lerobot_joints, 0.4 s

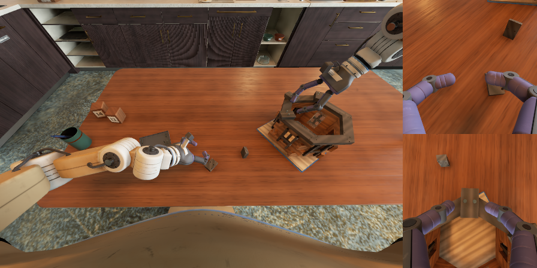R joints 114 40 -128 55 -72 55 108, 472 -361 229, 0 49 -87, 100 1 0, 42, tips 0 -30 146, 0 29 147. L joints 44 29 -76 125 -30 -58 167, 355 1 105, 52 -57 -63, -74 -68 0, 37, tips 0 28 131, 0 -26 131. Torso joints 482. Base. Head 0 55. Camera 95 -1 580, 57 0 -82, 0 -100 0
{"right_j1.pos": 114.4, "right_j2.pos": 39.9, "right_j3.pos": -127.6, "right_j4.pos": 55.4, "right_j5.pos": -71.9, "right_j6.pos": 55.3, "right_j7.pos": 107.6, "right_grip.pos": 33, "right_thumb_x.pos": 0.0, "right_thumb_y.pos": -29.6, "right_thumb_z.pos": 145.9, "right_index_x.pos": 0.0, "right_index_y.pos": 29.1, "right_index_z.pos": 146.6, "left_j1.pos": 43.9, "left_j2.pos": 29.4, "left_j3.pos": -75.7, "left_j4.pos": 125.2, "left_j5.pos": -29.6, "left_j6.pos": -58.3, "left_j7.pos": 166.6, "left_grip.pos": 30, "left_thumb_x.pos": 0.0, "left_thumb_y.pos": 27.5, "left_thumb_z.pos": 130.9, "left_index_x.pos": 0.0, "left_index_y.pos": -26.3, "left_index_z.pos": 130.7, "t1.pos": 481.5, "forward.pos": 0.0, "left.pos": 0.0, "turn_left.pos": 0.0, "pan.pos": 0.0, "tilt.pos": 55.1}

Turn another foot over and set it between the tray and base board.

{"right_j1.pos": 114.4, "right_j2.pos": 39.5, "right_j3.pos": -128.1, "right_j4.pos": 54.8, "right_j5.pos": -71.9, "right_j6.pos": 55.9, "right_j7.pos": 107.2, "right_grip.pos": 33, "right_thumb_x.pos": 0.0, "right_thumb_y.pos": -29.6, "right_thumb_z.pos": 145.9, "right_index_x.pos": 0.0, "right_index_y.pos": 29.1, "right_index_z.pos": 146.7, "left_j1.pos": 37.5, "left_j2.pos": 16.4, "left_j3.pos": -87.6, "left_j4.pos": 114.2, "left_j5.pos": -3.3, "left_j6.pos": -68.5, "left_j7.pos": 147.4, "left_grip.pos": 40, "left_thumb_x.pos": 0.0, "left_thumb_y.pos": 33.6, "left_thumb_z.pos": 131.1, "left_index_x.pos": 0.0, "left_index_y.pos": -33.2, "left_index_z.pos": 131.7, "t1.pos": 482.2, "forward.pos": 0.0, "left.pos": 0.0, "turn_left.pos": 0.0, "pan.pos": 0.1, "tilt.pos": 55.1}
